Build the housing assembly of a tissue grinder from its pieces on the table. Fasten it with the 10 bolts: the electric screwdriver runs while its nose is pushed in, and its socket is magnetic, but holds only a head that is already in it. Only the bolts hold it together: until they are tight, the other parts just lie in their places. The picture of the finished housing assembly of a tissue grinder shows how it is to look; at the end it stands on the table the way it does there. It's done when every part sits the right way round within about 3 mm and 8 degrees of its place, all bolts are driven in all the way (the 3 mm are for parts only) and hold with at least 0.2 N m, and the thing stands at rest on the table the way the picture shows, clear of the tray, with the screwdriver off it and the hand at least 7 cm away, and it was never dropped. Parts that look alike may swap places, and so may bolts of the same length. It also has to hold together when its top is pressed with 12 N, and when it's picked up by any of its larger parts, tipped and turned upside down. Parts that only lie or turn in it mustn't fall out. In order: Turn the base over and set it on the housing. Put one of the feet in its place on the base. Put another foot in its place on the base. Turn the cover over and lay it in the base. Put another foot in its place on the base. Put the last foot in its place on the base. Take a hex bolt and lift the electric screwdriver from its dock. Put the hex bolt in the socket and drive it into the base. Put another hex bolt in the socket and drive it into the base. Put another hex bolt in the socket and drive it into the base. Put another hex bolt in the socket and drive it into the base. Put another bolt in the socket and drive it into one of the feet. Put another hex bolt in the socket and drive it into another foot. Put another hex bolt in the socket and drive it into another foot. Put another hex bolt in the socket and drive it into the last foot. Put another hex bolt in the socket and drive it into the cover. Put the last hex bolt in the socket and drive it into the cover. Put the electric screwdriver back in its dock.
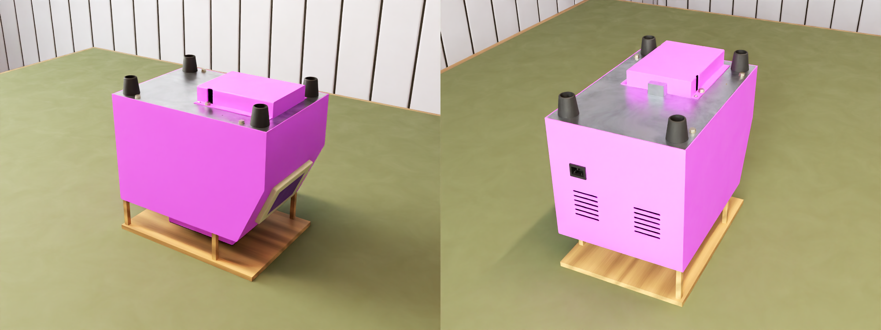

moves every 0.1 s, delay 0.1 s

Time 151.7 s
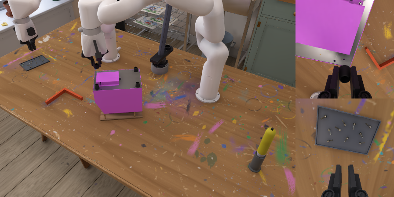C542 R333702588502600499555500583009e425592606 L441673505500600500406500465016e547597512

R494506505
R497502502500500501500
R499500500
hold
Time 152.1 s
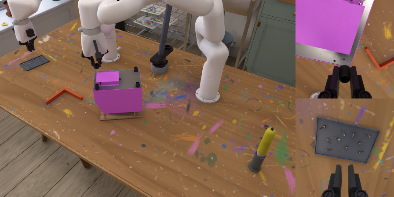C542 R330705590501600500555500583009e422593606 L441673505500600500406500465016e547597512

hold
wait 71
R500501500500498500500 L500501500
R500502499500495500500 L500502499
R499504498501490500500 L500505499
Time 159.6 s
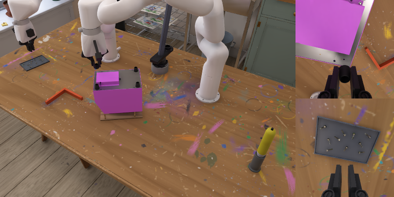C542 R330705590501600500553500585009e422593606 L441673505500600500406500465016e547597511

R498506497501483500500 L501509499
R497507495501475499500 L501512499
R496508495501469499500 L501512499501500500500
R496509493502465499500 L501510499
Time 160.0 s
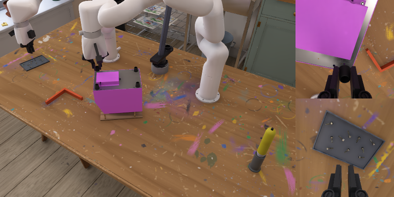C542 R329707589501600501528498596009e420593605 L441677505500600500406500465016e547597511

R498511494502464498500 L501507499
R497510493501462498500 L501505499
R497510495501462498500e489504502 L500504499
R497510496501462498500 L499503499
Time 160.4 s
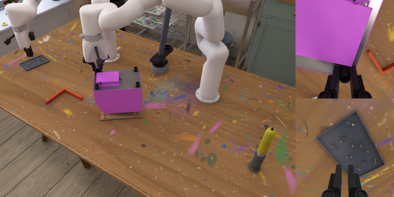C542 R328712586502600504475496597009e415595604 L441680504500600501406500465016e546598511

R498511496501463497500
R498512497501463497500 L500503500500500500515
R499513497501464497500 L500503500500500500513
R498512498501468497500
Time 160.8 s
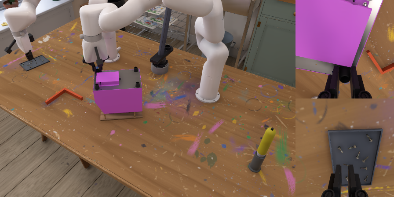C542 R327716584503600507428497569009e410596604 L441680504500600501406500465016e546598511

R499511498501473497500
R499508499501480498500
R499506500500487499500
R499503500500493500500
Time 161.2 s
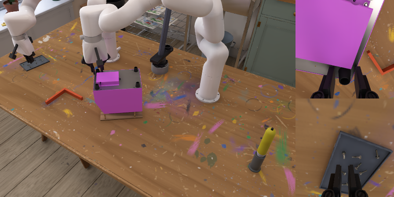C542 R327720584504599510408500540009e407598604 L441681504500600501406500465029e546598511

R501502500
hold
hold
R500500500
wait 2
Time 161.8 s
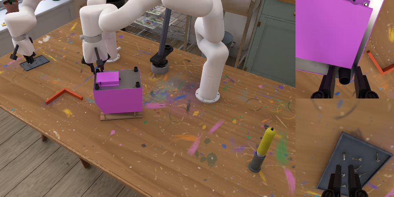C542 R327721584503599510407500536009e406598604 L441681504500600501406500465029e546598511

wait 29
R500502500
R500504500
R501507500500501499500
R501509500500502500500
R500510501
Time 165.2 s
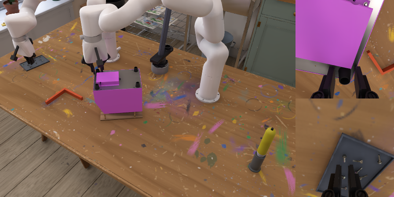C542 R327724584504599510407500538009e405599604 L441681504500600501406500465029e546598511

R501510501500501500500
R501508501
R500505500
R500503500
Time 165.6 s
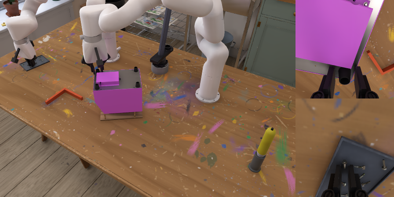C542 R327727584504599510408500538009e403600604 L441681504500600501406500465029e546598511

R500503500500500500491
hold
hold
hold
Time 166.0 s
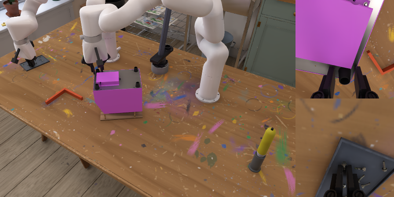C542 R327727584504599510408500538002e403600604 L441681504500600501406500465029e546598511

hold
hold
hold
hold
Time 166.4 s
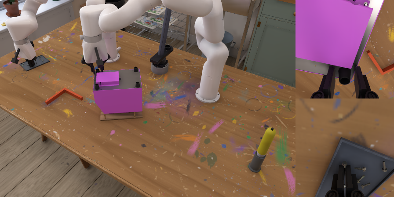C542 R327727584504599510408500538002e402601604 L441681504500600501406500465029e546598511

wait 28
L500499500
R501499500 L500497501
R501496500 L500493501
R500491500 L500489501
R500486499 L501484499500501500500
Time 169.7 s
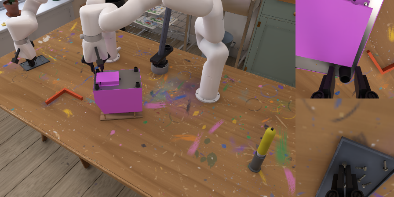C542 R328727584504599510408500538001e403600604 L441679504500600501406500465029e546598511

R502481497 L505481497500502499500
R507477494 L512479492500504499536
R512472490 L520479488501507499500
R518469485 L528481483502510499500
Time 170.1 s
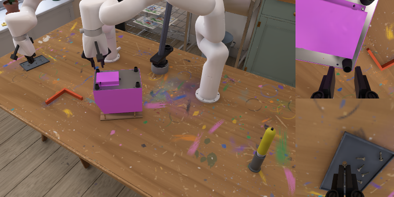C542 R329720583504599509408500538001e408598604 L443672503500600501405501468029e549596512

R524466479500500499500 L536484478502513498500
R529467475499498498500 L542488475502514497500
R533469472497495497500 L545492474502515497500
R536474470495490494500 L546495474503515498500
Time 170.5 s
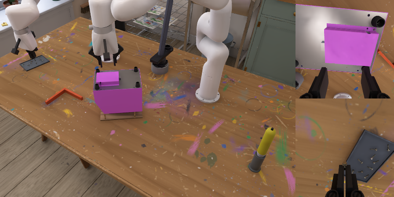C542 R338706575504600509407500537001e422593604 L458665495503600503401503485055e560592514

R538478469493485492500 L546494472503515498500
R538480469490480490500 L546494471503514498500
R539479468487476488500 L546496471503515498500
R540479467484473488500 L547497470503515498500
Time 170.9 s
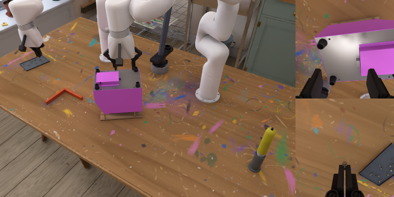C542 R353696563512599501402512518001e433591604 L477663484506600506400506506065e573590517

R542479466481472488500 L546498473503516498500
R541480468480473489500 L546498475503515498500
R540482469479473490500 L546498475503515498500
R540483468477473492500 L547497474503515498500
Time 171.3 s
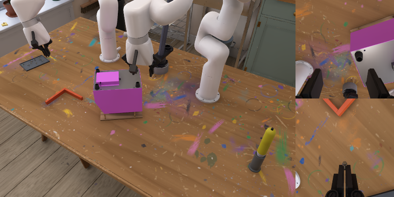C542 R371688549530594486407526475001e440590605 L496662472510599508404507529065e582590521

R540483468476474493500 L546497474504515498500
R540482467475475494500 L548498472504515498500
R538484468476478495500e505500499 L546498472504515499500
R536485469478481496500 L546498472504515499500
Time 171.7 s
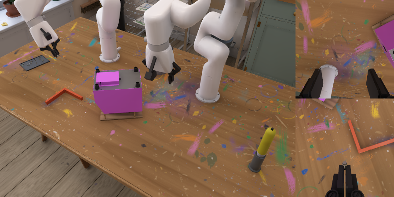C542 R387680536547584471426519436001e443590607 L516661461514598511413506549065e587591524

R530487474482485497500 L547498471504514499500
R522489481486490498500 L546498472504514499500
R515493488492494498500 L547497472504513499500
R507497494496497499500 L545498475503512499500e505500496
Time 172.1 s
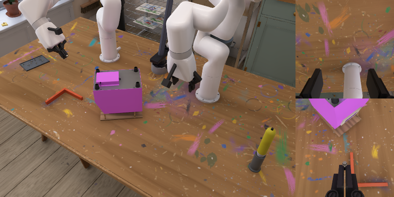C542 R400675525557573462443503418001e445590607 L536660450517598514425503566065e590591524

R503499498 L546498474502510499500
R501500500 L545499474502507499500
L543500472501505499500
L543501472501503499500
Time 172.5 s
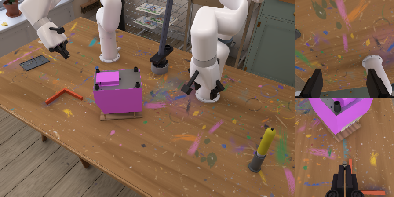C542 R402674524559571461445500416001e445590607 L555659439520597516436500577065e591591523

L543501472
L544502472
L544503473
L543504474
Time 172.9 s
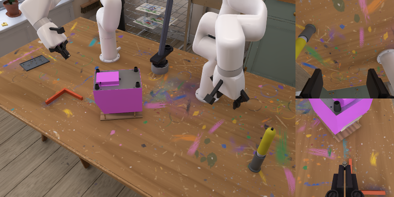C542 R402674524559571461445500416001e445590607 L573660427521596517438500578065e588591519

L544505474
L543506473
L543507474
L538506477
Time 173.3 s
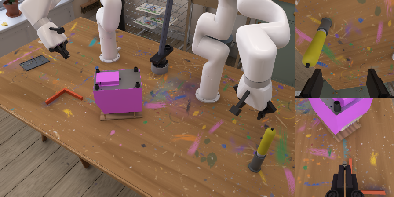C542 R402674524559571461445500416001e445590607 L591662417521596517438500578065e583591512

L534507480
L526506485
L516504491
L508502495
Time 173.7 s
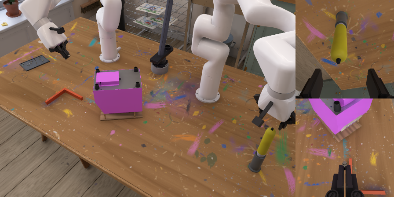C542 R402674524559571461445500416001e445590607 L605665408521596517438499578065e578592503

hold
hold
hold
hold
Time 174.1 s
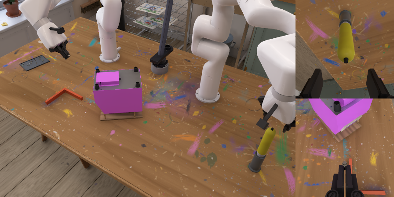C542 R402674524559571461445500416001e445590607 L607665407521596516438500578065e577592502

hold
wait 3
L500502500
L500505500
L500511501
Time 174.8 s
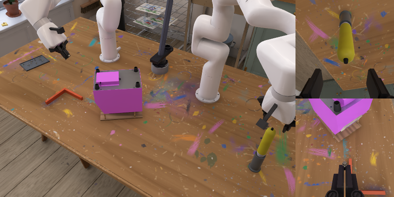C542 R402674524559571461445500416001e445590607 L607666407521596516438500578065e578592502

L500517501
L500522500
L499523499
L499522499
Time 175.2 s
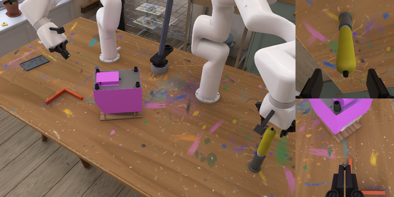C542 R402674524559571461445500416001e445590607 L607673407521596516438500578065e577592501

L499521500
L500516501
L500511501
L500507501
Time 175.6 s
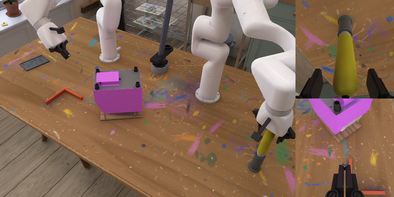C542 R402674524559571461445500416001e445590607 L607680407521596516438500578065e576593499

L499504500
L500501500
hold
L500500500500500501460
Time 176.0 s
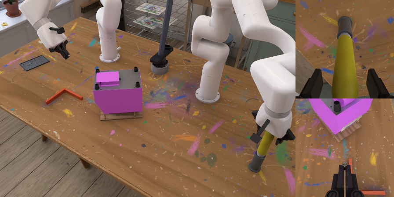C542 R402674524559571461445500416001e445590607 L607682407521596516438500578065e576593499

L500500500500500501460
L501500500500500500460
L500500500500500500460
L500500500500500500460
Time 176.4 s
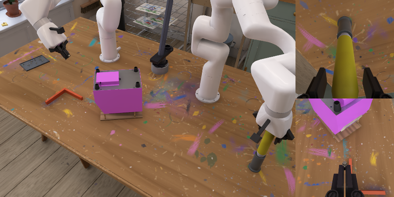C542 R402674524559571461445500416001e445590607 L607682407520597516438500579045e576593499

L500500500500500500460
L500500500500500500463
hold
hold
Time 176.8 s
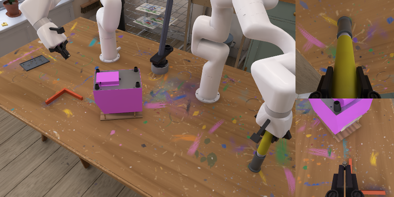C542 R402674524559571461445500416001e445590607 L607682407520597516438500579033e576593499

hold
hold
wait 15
L499498501
L500494501
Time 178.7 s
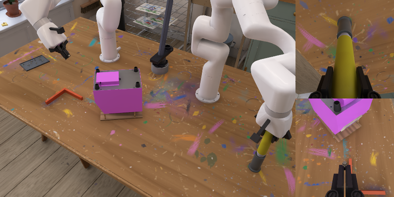C542 R402674524559571461445500416001e445590607 L607682407520597516438500579033e576593499

L500487501
L500478499
L499470499
L499464498
